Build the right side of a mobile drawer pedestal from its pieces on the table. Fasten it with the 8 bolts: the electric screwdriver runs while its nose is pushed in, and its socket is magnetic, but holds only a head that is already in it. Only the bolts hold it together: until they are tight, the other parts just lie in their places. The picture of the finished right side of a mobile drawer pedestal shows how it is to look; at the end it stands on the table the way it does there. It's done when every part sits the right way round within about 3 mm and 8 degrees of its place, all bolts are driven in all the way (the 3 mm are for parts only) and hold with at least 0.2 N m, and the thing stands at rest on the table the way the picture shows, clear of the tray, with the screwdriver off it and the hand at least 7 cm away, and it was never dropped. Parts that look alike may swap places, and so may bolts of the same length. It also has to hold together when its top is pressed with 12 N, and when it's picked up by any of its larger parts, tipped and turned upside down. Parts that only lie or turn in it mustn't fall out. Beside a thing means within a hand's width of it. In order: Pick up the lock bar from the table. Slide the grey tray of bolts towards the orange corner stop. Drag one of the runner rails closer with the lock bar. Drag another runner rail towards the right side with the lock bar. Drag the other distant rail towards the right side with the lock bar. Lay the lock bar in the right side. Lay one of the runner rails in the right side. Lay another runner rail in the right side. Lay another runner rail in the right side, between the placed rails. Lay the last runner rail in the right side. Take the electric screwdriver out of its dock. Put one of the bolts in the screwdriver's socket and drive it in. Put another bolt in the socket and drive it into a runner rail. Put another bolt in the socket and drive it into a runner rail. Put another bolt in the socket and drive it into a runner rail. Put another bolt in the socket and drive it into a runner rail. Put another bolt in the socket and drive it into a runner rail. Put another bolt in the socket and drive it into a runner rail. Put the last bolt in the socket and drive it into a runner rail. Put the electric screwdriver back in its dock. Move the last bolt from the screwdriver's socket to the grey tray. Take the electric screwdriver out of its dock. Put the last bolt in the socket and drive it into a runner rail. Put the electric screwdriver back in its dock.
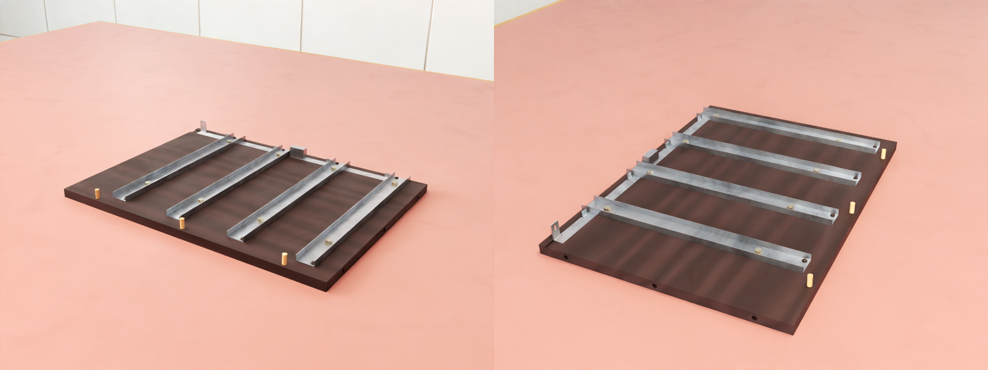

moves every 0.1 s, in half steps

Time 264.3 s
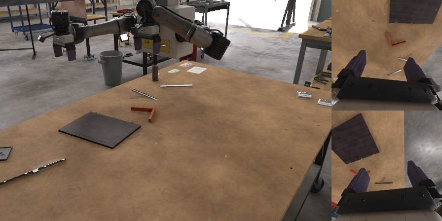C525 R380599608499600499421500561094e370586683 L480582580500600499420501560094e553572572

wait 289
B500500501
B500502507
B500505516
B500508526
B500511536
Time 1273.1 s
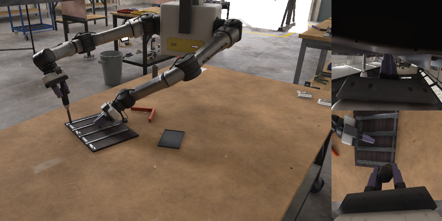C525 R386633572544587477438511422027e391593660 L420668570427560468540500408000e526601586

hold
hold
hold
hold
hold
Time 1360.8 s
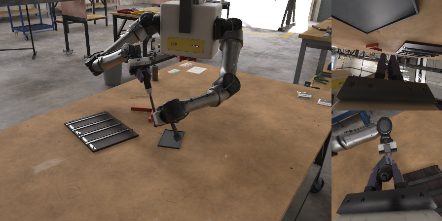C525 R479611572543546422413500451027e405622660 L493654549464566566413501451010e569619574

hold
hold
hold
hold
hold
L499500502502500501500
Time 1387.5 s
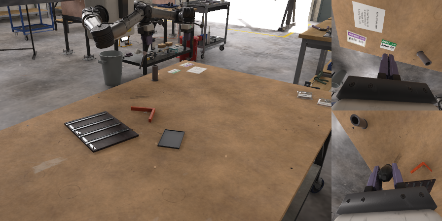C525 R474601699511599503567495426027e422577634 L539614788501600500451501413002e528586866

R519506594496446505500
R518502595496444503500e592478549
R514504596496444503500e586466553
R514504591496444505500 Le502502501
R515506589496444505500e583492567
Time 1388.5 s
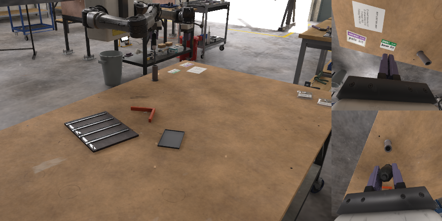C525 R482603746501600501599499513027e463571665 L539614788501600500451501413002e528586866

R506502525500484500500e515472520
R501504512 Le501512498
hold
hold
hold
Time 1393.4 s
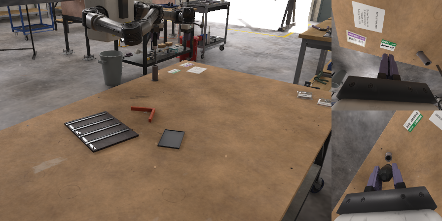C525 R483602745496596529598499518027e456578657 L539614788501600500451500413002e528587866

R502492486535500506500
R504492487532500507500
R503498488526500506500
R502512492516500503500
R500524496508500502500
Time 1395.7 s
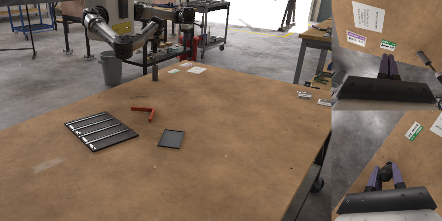C525 R483614742491585553598499518027e444595651 L539614788501600500451500413002e528587866

R500504500
hold
hold
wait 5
R500500500
R502510501
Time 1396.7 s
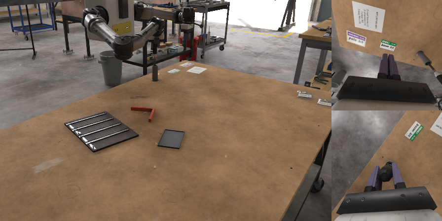C525 R483615742491585553598499518027e444596651 L539614788501600500451500413002e528587866

R502520501
R500528500
R498530499
R498532499
R501534498
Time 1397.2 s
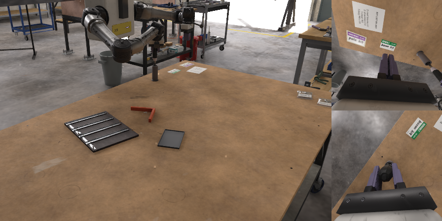C525 R483622742491585553598499518027e442600651 L539614788501600500451500413002e528587866

R503536499
R503532499
R500526500
R500520500
R500514500
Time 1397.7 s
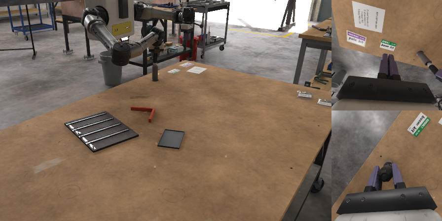C525 R484630742491585553598499518027e441604652 L539614788501600500451500413002e528587866

R500510500
R500510500
R501510498
R501510498
R502508496
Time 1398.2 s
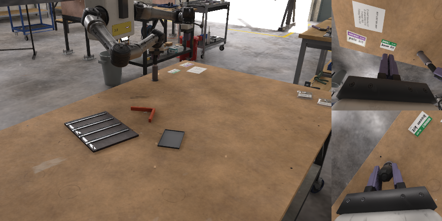C525 R483632742491584553598499518027e440606652 L538614788501600500451501413002e528587866

hold
R502504496498500499500
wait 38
R502502496
R500500496
R500500496498500499535
hold
hold
hold
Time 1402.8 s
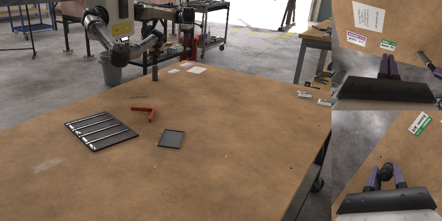C525 R483632742491584554598499518036e439606652 L539614788501600500451500413002e528587866

hold
hold
hold
hold
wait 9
R500498500
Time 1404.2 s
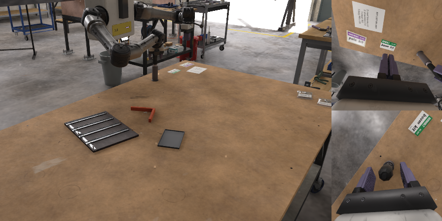C525 R483632741491584553598499518062e439606652 L539614788501600500451500413002e528587866

R500486500
R500470500498500499500
R501456498496500498500
R503448499490500497500
R502456501481500498500
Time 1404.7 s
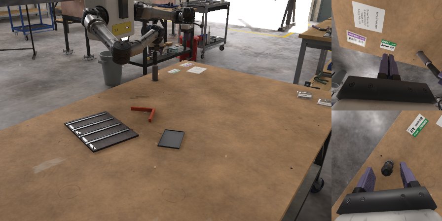C525 R483626741492585552598499518062e442601651 L539614788501600500451500413002e528587866

R501472503471500495500e543446512
R499482502467500495500
R500482500465500494500
R500482500466500492500
R500484500466500492500
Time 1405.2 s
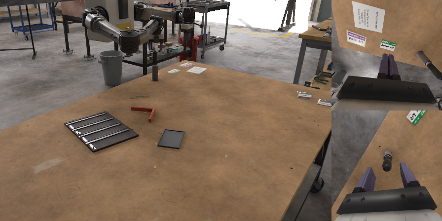C525 R484618742497597525598499518062e453587656 L539614788501600500451500413002e528587866

R499484502467500495500
R499484502469500496500
R500486500478500496500
R500492500486500498500
R500496500492500498500
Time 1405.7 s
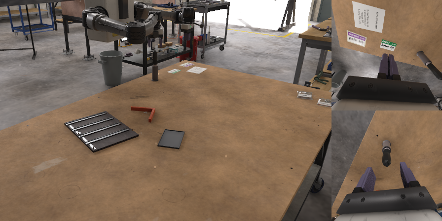C525 R483615742501600503598499518062e461578663 L539614788501600500451501413002e528587866

hold
R500500500
hold
hold
hold
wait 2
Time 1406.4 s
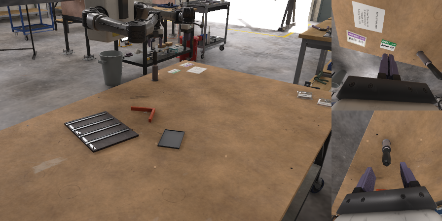C525 R483615742501600500598499518062e461577663 L539614788501600500451500413002e528587866

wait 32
R500508500500498500500
R500524500500496500500
R499542502500494500500
R499554502500494500500
R500558500
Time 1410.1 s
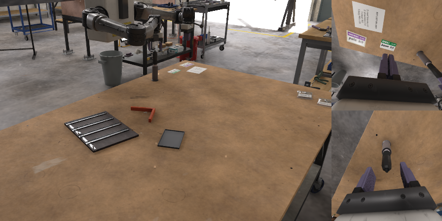C525 R483622742501600500598499522062e461582663 L539614788501600500451500413002e528587866

R501560498
R500554500
R499544502
R499530502
hold
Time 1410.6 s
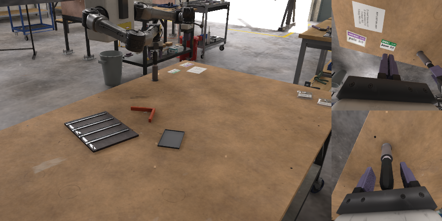C525 R483635742501600500598499522062e459589663 L539614788501600500451500413002e528587866

hold
hold
R500500500500500500460
R500500500500500500460
R498500499500500500460
hold
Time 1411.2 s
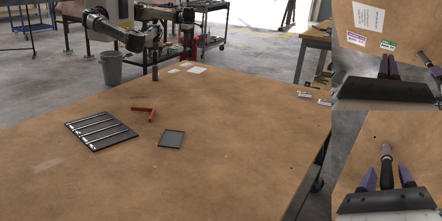C525 R483635742501600500598499522054e459590663 L539614788501600500451500413002e528587866

R500500500500500500460
R500500500500500500460
R500500500500500500464
R500500500
hold
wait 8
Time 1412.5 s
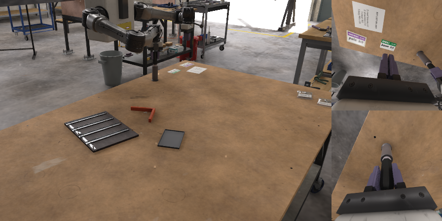C525 R483635742501600500598499522028e459590663 L539614788501600500451500413002e528587866

R500492500
R500476500
R500454500
R503434499
R503424499
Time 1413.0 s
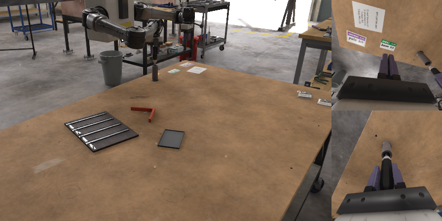C525 R483625742501600500598499522028e460585663 L539614788501600500451500413002e528587866

R504418500
R503418499
R503420499
R500432500
R500448500
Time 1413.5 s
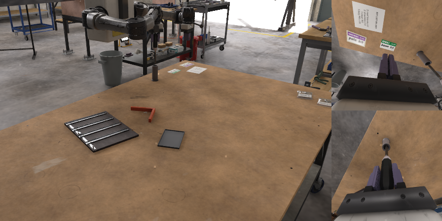C525 R484605742501600500598499522028e462573664 L539614788501600500451500413002e528587866

R500468500
hold
hold
hold
hold
hold
hold
R500498500
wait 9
B502499498
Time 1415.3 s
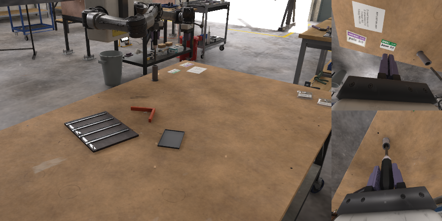C525 R484603742501600500598499522028e462570664 L539614788501600500451500413002e528587866

B505499492
B510499484
B515498476
B521498468
B527498461
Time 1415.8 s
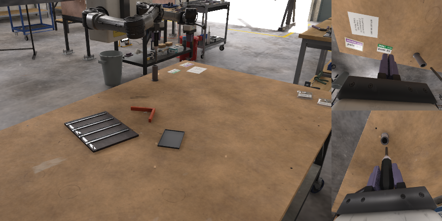C525 R486603734501600500599499515028e459570657 L543614776501600500446500416002e538587855

B532498454
B537498448
B543500441
B548502435
B553504430
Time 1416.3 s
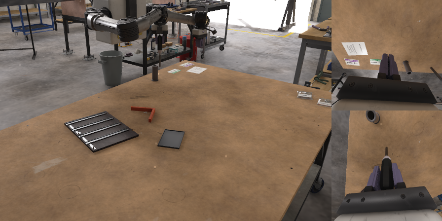C525 R493603708501600500600499496028e452570638 L558614738501600500430500428002e568587817

B558508426
B562512421
B564515419
B566520416
B566525414
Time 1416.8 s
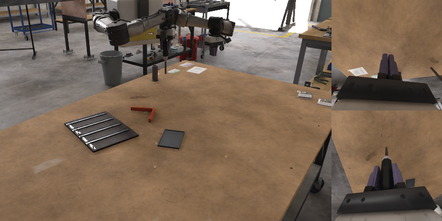C525 R501603676501600500596499471028e442570617 L571614689501600499415501448002e604587756

B567529412
B566534412
B563539412
B560542413
B555543415
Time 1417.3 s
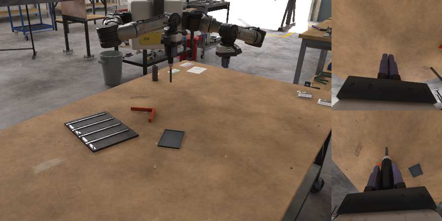C525 R508603639501600499580499440028e434570604 L579614626501600499402501480002e631587685

B550545417
B545546420
B540546425
B534544429
B528542433
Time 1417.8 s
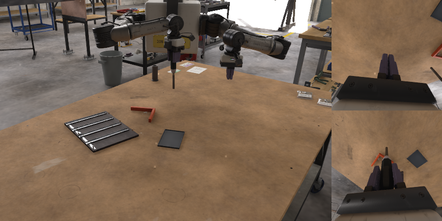C525 R511603616501600499560499420028e430570603 L575614584501600499400501509002e642587626

B524539438
B520535444
B515531451
B511526458
B509521466
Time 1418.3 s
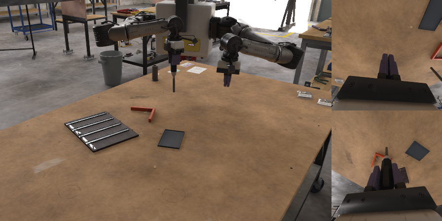C525 R511603606501600499544499410028e430570609 L569614563500600499404501527002e642587591

B507517473
B504512481
B502508488
hold
hold
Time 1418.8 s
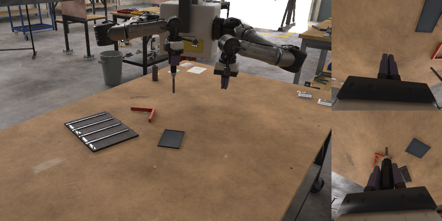C525 R511603603501600499537499407028e430570612 L565614557500600499406501534002e640587580

hold
hold
hold
hold
hold
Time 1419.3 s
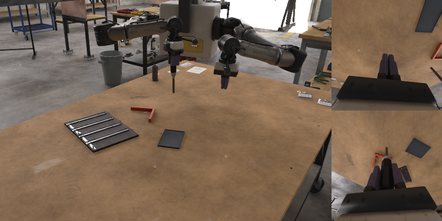C525 R510603603501600499537499407028e430570612 L565614557500600499406500534002e640587580

hold
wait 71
R496498500500502500500 L496504498
R485498499500508500500 L485514495497500501500
R468498498500516500500 L467530491494502504500
R447500494500526500500 L445548485488504506500
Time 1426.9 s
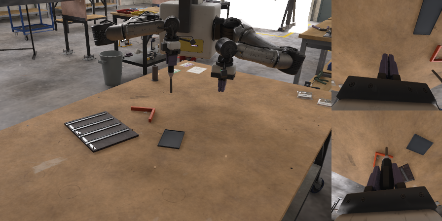C525 R506603603501600499530499405028e427570613 L560618555499600496406500535002e638589579

R432500494500532500500 L432558480486504506500
R426498493502536501500 L425562480486504506500
R427498491502538501500 L424562479486506506500
R427498491499538502500 L423564480484506506500
R428498492499536502500 L423564480483504507500
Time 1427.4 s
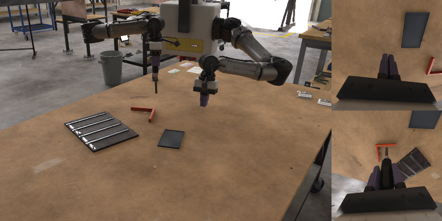C525 R487603601500600499497499400028e412571625 L541634550493598483408500539002e624600574

R427498494500536500500 L420566481485504508500
R427500494500536500500 L420566481485506508500
R427502494501536503500 L419564483483506507500
R427502494501538503500 L419564483483504507500
R429500495500538500500 L420564481483504507500e436532498
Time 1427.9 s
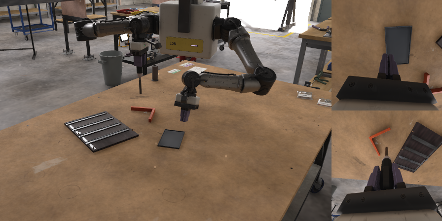C525 R470603599499600500468499405028e399571638 L522649546486595472409500542002e608611573

R429498495500538500500 L425564481484506506500
R427496496500536500500 L434556484487504505500
R427496494499536502500 L452550490491502505500
R427496494499536502500 L472546493494502504500
R430498493500536500500 L489540495
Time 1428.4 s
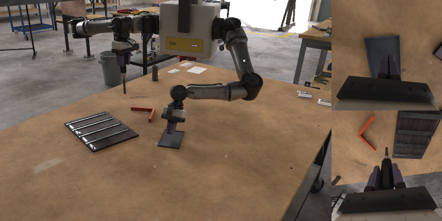C525 R449603598499600500436499423028e391572651 L507665542481591463411500545002e596618574

R431498491500538500500 L497530496
R431498491500538500500e484492539 L498522499
R433498492501536503500 L500516500
R438498495501532503500 L500510500
R453500495500522500500
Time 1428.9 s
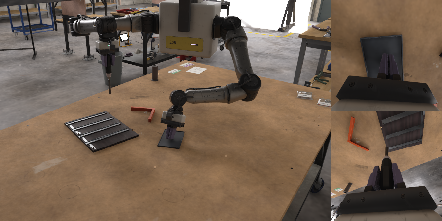C525 R432603596498600501415499447028e387571661 L507670542481591463411500545002e595620575

R470500497500514500500 L500500500
R486500498 L500500500
hold
hold
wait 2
L500500500500500500515
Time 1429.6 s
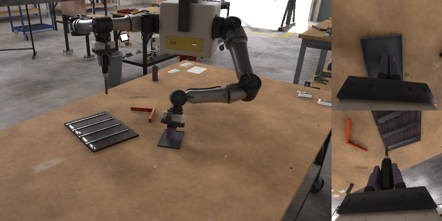C525 R429603596498600501413499450028e386571663 L507670542481591463411500545002e595620576

L500500500500500500508
hold
hold
hold
hold
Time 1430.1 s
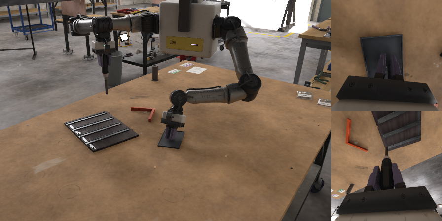C525 R429603596498600501413499450028e386571663 L507670542481591463411500545010e595620576

hold
hold
hold
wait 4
L499496497
L498486495
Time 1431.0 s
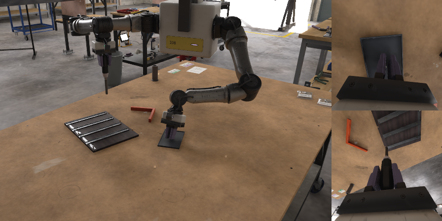C525 R429603596498600501413499450028e386571663 L507670542481591463411500545010e595620575

R500498500 L496478494503500499500
L496482494512500494500
L497492496520500490500
L499498497528500484500
L499500497532500484500
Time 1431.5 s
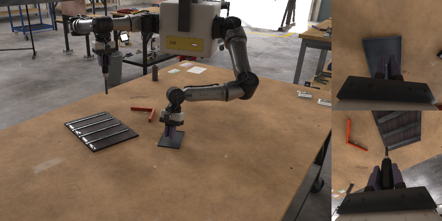C525 R429603596498600501413499450028e386571663 L506667541488596475411501545010e591617573

L499498497535500483500
L500500500533500483500
L500498500533500483500
L500498500530500483500
L498496499524500487500
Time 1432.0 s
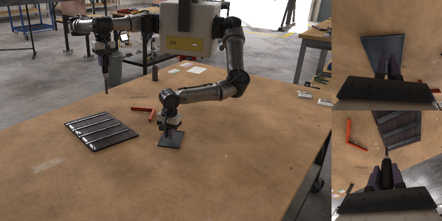C525 R429603596498600501413499450028e386571663 L506667541504600506411501545010e580614571

L498498499515500492500
L500500500
L502500501503500499500
L500500500
hold
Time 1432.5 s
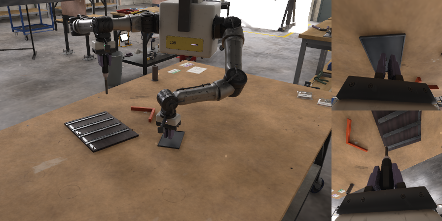C525 R429603596498600501413499450028e386571663 L506667541506599511411500545010e576613571

hold
hold
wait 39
L500502500496500503500
L502504501491500505500
L501506503483498507500
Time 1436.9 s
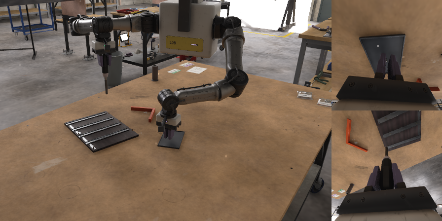C525 R429603596498600501413499450028e386571663 L506667541505600508411500546010e578613571

L499508502477498511500e531504500
L497508501474498512500
L498508499473498514500
L499508502479498512500
L499508502485500508500
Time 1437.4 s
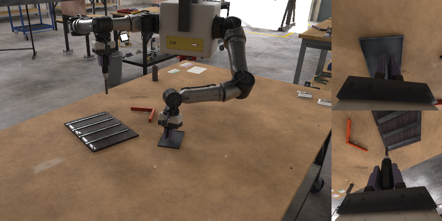C525 R429603596498600501413499450028e386571663 L506669541494599486410501544010e586616572

L500510500491500505500
L501512498
L502512501
L499510502
L499508502
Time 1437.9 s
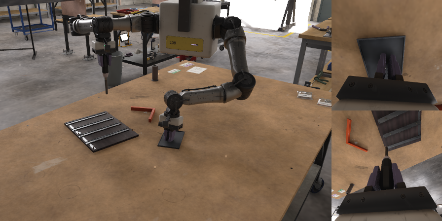C525 R429603596498600501413499450028e386571663 L506671542492598483410500544010e587617573

hold
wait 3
L500502500498500499490
hold
hold
hold
